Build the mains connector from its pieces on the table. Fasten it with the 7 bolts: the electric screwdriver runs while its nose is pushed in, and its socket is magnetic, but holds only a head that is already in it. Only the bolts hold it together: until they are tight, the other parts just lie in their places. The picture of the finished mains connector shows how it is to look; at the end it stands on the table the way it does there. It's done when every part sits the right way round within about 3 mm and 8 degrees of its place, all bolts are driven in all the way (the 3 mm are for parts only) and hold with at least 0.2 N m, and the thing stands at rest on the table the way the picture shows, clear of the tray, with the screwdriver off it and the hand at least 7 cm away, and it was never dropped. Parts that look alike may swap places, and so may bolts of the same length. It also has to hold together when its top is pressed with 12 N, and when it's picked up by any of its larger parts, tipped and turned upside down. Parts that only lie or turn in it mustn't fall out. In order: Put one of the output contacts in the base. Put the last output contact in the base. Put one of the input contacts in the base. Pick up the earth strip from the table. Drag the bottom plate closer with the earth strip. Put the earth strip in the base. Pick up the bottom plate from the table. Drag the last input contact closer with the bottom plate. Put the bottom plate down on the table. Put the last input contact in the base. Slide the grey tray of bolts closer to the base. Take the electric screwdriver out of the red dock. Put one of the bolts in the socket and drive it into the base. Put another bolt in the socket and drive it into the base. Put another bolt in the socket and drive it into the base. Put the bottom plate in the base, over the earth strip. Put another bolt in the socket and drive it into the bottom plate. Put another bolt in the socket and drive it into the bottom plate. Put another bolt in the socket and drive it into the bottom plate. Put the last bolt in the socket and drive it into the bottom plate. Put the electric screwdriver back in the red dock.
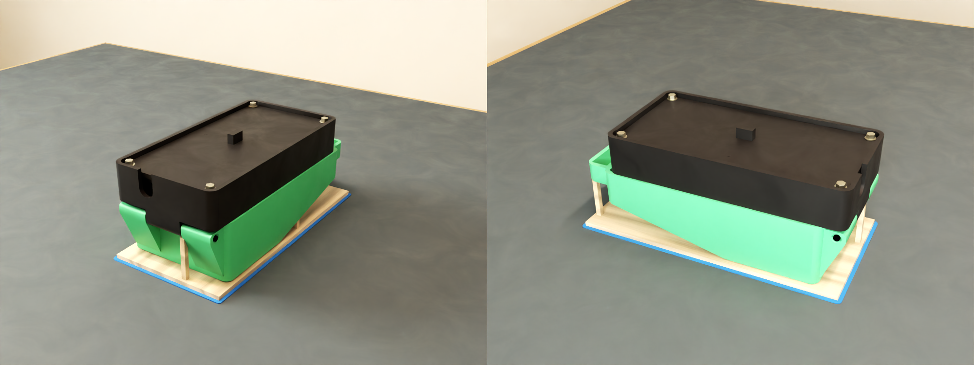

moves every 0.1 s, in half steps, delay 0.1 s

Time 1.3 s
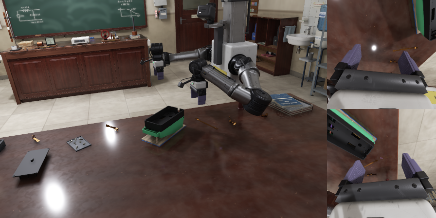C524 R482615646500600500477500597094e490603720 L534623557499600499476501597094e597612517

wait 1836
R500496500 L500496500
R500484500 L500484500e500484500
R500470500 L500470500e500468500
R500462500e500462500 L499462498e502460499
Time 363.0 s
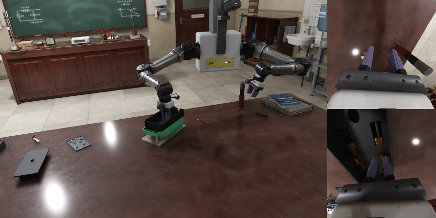C524 R491662590500600501580500440014e458611664 L633653637473596511474481595039e722615662

R499488498 L521524504491536491500
R500488500 L521524504490536494500
R500488500 L522524506490536494500
R502490499 L522524506491536491504
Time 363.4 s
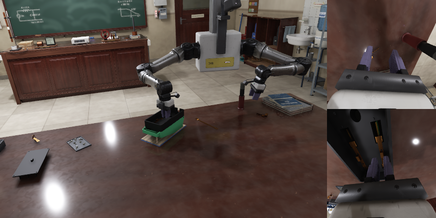C524 R491660590500600501580500440014e458610664 L637657638480597511496489599044e722615663

R502490499 L521524504491536491500
R500488500 L522522502491536491500
R498488501 L523524503490536494500
R500490500 L521524504490538494505
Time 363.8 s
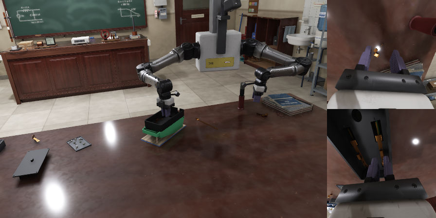C524 R491657590500600501580500440014e458609664 L643663639490599507526496597048e724615665

R500490500 L519524505491536491500
R500490500 L521524504491536491500
R499488498 L521524504492536493500
R500488500 L521526504492534493503
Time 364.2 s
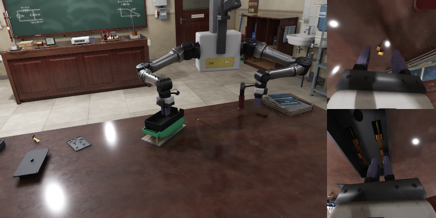C524 R491656590500600501580500440014e458608664 L646668640496600503548499588053e725616666

R500488500 L515534503493526495500
R500490500 L510538501494520497500
R500492500 L505534502
R500496500 L503526501499504498500
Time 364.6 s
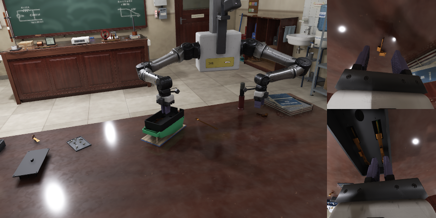C524 R491653590500600501580500440014e458608664 L649676640500600498563501577056e726618669

hold
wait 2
R500500500 L500500500
hold
hold
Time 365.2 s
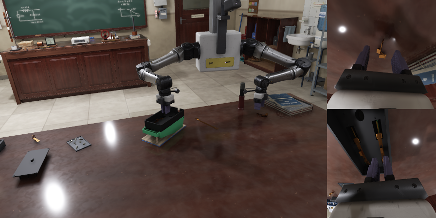C524 R491653590500600501580500440014e458608664 L649677640501600498564501577056e725619669

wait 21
L498502501500500500494
L497508504
L493516508500500500481
L489524513
L488530516500502500483
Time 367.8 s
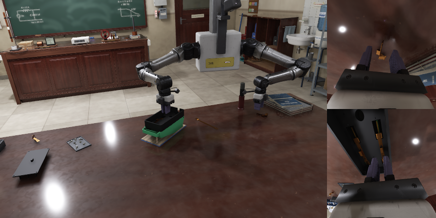C524 R491653590501600501580500440014e458608664 L648680642501600498564501577037e724621669

L492534514
L493536508500500500490
L496536505
L498530501
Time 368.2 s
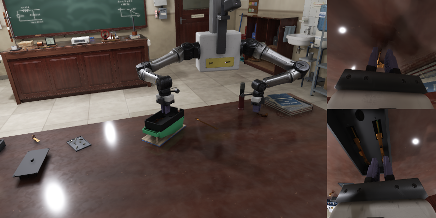C524 R491653590500600501580500440014e458608664 L647686644501600499564501577018e723624669

L500520500
L502510499
L500504500
hold
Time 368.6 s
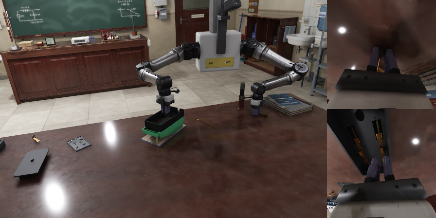C524 R491653590500600501580500440014e458608664 L647691644501600498564501577018e722626669

L500500500
L500500500500500500482e503492496
hold
hold
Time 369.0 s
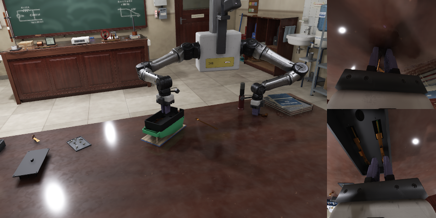C524 R491653590500600501580500440014e458607664 L647691644500600498564501577018e722626669

L500500500
hold
hold
hold
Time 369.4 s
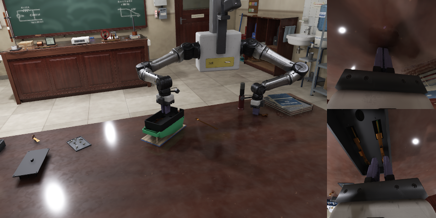C524 R491653590500600501580500440014e458607664 L647691644500600498564501577001e722625669

hold
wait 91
R503498501500500500504 L500496500
R512494505499498498500 L500486500
R528488509499492494500 L499470498499502503500
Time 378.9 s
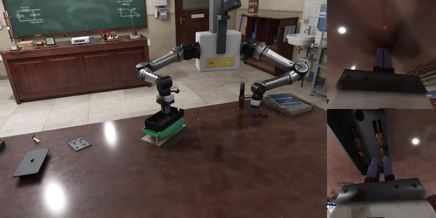C524 R491653590500600501580500440014e458607664 L647691644500600498564501577001e722625669

R546484518497488490500 L494448497
R558480522496486489507 L484432495497504506500
R564476524495484487500 L468422493493510513500
R565474526497482486503 L456416490491514517500
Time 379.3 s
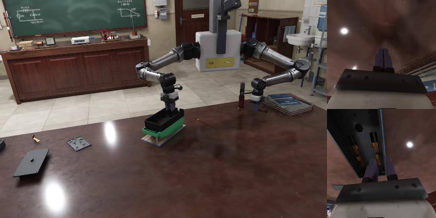C524 R502649594508600499585493448022e457607665 L644679643496600497566505575001e724620667

R567474526497482486500 L443412488490516519500
R567474526495482487503 L438410487489518522500
R567472525494482485500 L438410487490518524500
R569472525496482484504 L438414487490518524500
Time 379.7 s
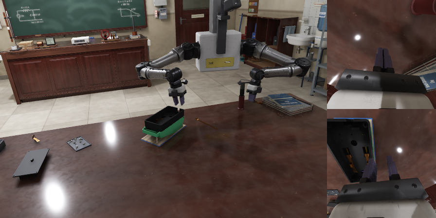C524 R514644599516599497590484459028e458608665 L634662641483598491572518567001e722616662

R567474526497482486500 L438428487489518525500
R567474526497482486503 L434446484487518526500
R567474526497482486500e509498483 L429466484488520527500
R567474526495482487504 L428482485488522527500e471514477
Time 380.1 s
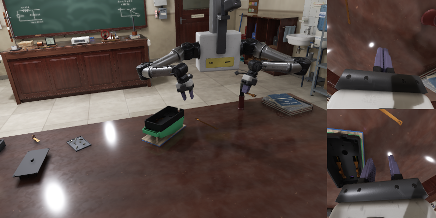C524 R531637605528596497592472473035e460608662 L618646638462592486576539553001e715614655

R567472526494482485500 L426492486488522527500
R567472526496482484503 L428496485486520528500
R568474528497482486500 L428498485486520528500
R568472528497482486503 L426496486486520528500
